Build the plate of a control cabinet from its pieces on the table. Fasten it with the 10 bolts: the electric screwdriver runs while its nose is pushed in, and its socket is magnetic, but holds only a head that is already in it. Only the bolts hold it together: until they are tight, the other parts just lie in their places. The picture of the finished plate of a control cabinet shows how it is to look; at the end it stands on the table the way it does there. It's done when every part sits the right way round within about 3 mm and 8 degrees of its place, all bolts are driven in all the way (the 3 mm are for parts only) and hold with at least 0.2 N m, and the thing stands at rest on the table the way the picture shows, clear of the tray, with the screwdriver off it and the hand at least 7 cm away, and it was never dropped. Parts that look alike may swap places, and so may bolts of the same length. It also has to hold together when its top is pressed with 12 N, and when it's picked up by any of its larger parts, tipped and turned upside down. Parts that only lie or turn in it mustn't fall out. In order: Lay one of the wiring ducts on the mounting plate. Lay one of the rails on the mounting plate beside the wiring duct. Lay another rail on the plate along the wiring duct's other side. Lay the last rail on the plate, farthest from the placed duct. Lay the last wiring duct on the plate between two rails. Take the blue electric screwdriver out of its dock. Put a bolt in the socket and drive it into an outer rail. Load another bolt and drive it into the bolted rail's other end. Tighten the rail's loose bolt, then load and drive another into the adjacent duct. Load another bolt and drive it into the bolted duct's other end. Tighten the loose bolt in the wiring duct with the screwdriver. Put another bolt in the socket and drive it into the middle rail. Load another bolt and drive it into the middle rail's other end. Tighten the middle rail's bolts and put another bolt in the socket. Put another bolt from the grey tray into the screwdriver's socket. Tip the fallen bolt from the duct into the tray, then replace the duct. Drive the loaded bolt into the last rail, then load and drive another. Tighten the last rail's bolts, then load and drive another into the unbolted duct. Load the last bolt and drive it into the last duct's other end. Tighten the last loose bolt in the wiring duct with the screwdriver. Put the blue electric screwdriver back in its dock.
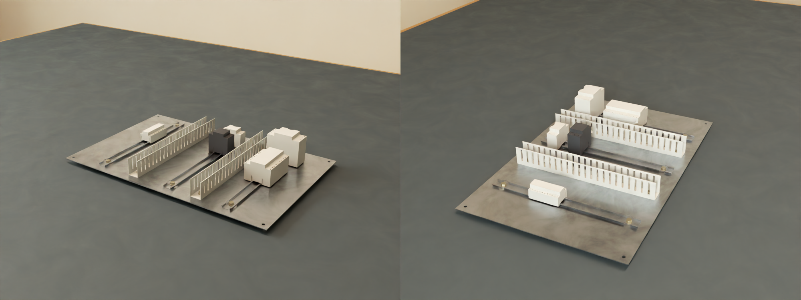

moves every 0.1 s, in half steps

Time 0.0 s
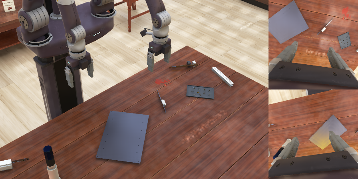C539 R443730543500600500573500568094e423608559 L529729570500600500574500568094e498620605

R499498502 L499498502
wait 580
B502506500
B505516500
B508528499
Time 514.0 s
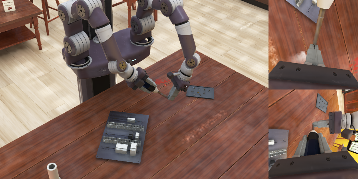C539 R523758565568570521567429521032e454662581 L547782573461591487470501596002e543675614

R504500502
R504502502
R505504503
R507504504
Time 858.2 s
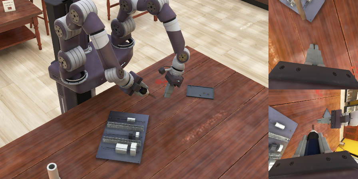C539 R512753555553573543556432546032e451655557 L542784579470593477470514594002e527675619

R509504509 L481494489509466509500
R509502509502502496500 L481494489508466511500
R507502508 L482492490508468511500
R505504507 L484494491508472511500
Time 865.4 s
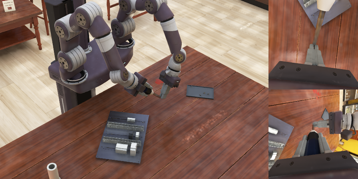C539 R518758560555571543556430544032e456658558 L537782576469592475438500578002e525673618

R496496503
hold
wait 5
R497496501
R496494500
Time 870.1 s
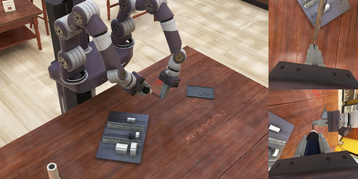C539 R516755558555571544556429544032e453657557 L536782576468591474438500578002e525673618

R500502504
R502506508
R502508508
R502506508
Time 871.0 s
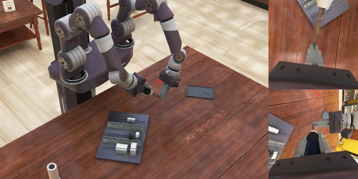C539 R517758559555571544556430544032e455658557 L536782576468591474438501578002e525673618

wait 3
R498496504
hold
R500496504
R502498505
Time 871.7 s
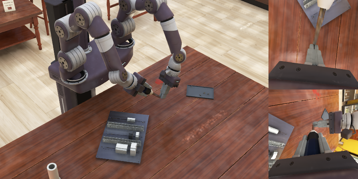C539 R517757560555571544556430544032e455658557 L536782576468591474438501578002e525673618

R502502505
R502504505
R503504506
R505504507
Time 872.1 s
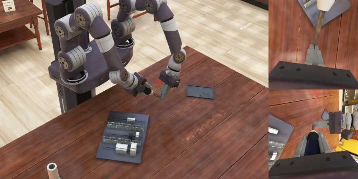C539 R518758560555571543556430544032e456659557 L537782576469592475438501578002e525673618

R505504507
hold
hold
hold
R498498504
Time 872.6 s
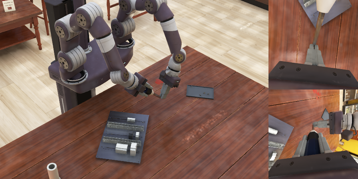C539 R518759561555571543556430544032e456659557 L537783576469592475438501578002e525673618

R496496503
R496494503
R496494503501500498500
hold
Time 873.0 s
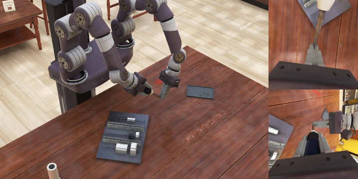C539 R517758560555571543556430544032e455658558 L537782576469592475438500578002e525673618

hold
R499498502 L498498499
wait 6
R500498504
R502500505
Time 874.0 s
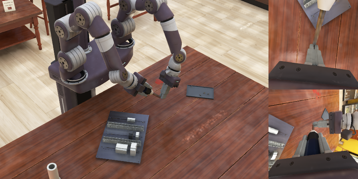C539 R517758560556571543556430544032e455658558 L537782576469592475438500578002e525673618

R503502506
R505504507
R503504506
R503504506
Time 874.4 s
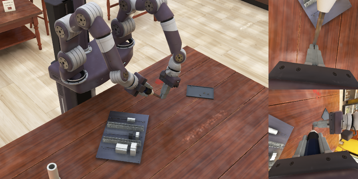C539 R518759561556571543556430544032e456659558 L537783576469592475438500578002e525673618

R502502505
R500500504
R498496504
R497494501
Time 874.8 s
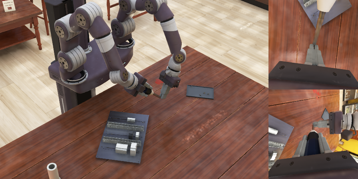C539 R518758560555571543556430544032e456659558 L537783576469592475438500578002e525673618

R497492501
R497494501
hold
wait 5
R499496502
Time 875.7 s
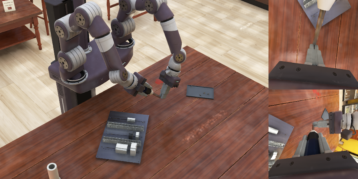C539 R517758560556571543556430544032e455658558 L537782576469592475438500578002e525673618

R498494499
R496490495
R491486491
R490484490
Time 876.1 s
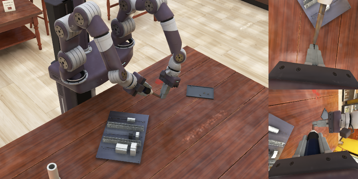C539 R517756559556571543556429544032e454658557 L537782576468591474438500578002e525673618

R493486492
R496488495 L499500502
hold
hold
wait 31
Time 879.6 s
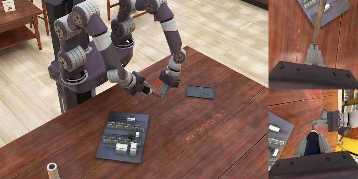C539 R516755558556571543556429544032e453657558 L537782576468591474438500578002e525673618

R499500502
R500504504
R501508510
R501508510
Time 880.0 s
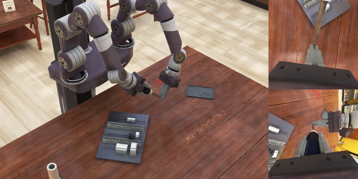C539 R516756559556571543556429544032e454658557 L537782576469591474438500578002e525673618

R501506510
R501504507 L499496502
hold
R499498502
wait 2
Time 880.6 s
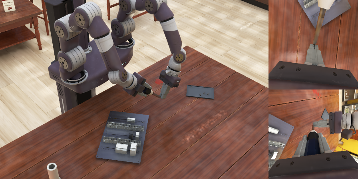C539 R517758560556571543556429544032e455659557 L537782576468591474438501578002e525673618

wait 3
R499496502
hold
R501498503
R503500504
R504500505
R504502505 L497498501
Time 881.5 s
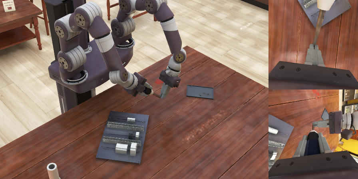C539 R518758560556571543556430544032e455659557 L537782576469592475438501578002e525673618

R503504506
R503504506
R503504506
hold
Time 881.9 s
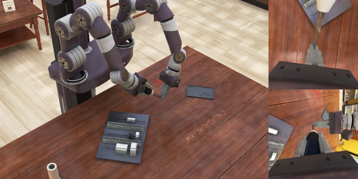C539 R518759560555571543556430544032e456659557 L537783576469592475438501578002e525673618

hold
hold
R501498503
R497496501
R498494499
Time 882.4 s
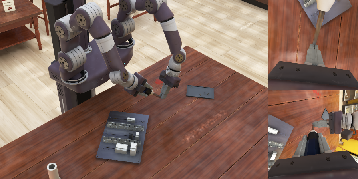C539 R518758560555571543556430544032e456659557 L537783576469592475438501578002e525673618

R498494499
hold
R499498502
hold
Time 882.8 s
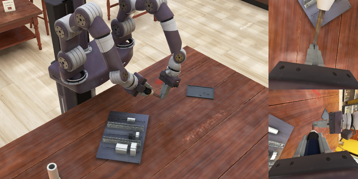C539 R518758560555571543556430544032e456659557 L537782576469592475438501578002e525673618

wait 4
R501500503
R503502504
R504502505
R505504507
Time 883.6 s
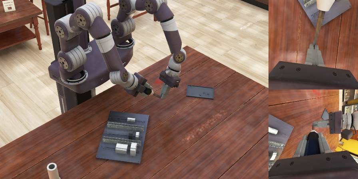C539 R518758560555571544556430544032e456659557 L537782576469592475438501578002e525673618

hold
R503502506
hold
R503500504
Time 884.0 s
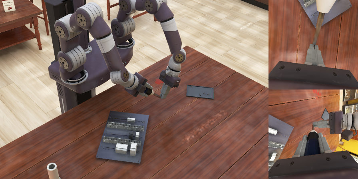C539 R518759561555571543556430544032e456659557 L537783576469592475438501578002e525673618

R499498502
R497496501
R497494501
R497494501
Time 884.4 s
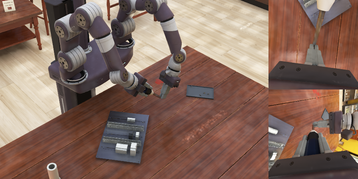C539 R518758560555571543556430544032e456659557 L537782576469592475438501578002e525673618

hold
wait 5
R499498502
R498494499
R496492495
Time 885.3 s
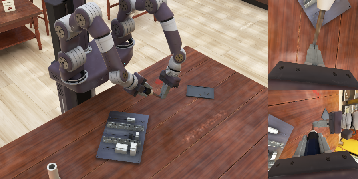C539 R517758560555571543556430544032e455659557 L537782576469592475438501578002e525673618

R494488490
R492486489
R493486492
R495488493 L497500501
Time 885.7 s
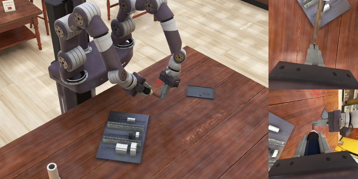C539 R516756558556571543556429544032e454658557 L536782576468591474438500578002e525673618

hold
L499500502
hold
hold
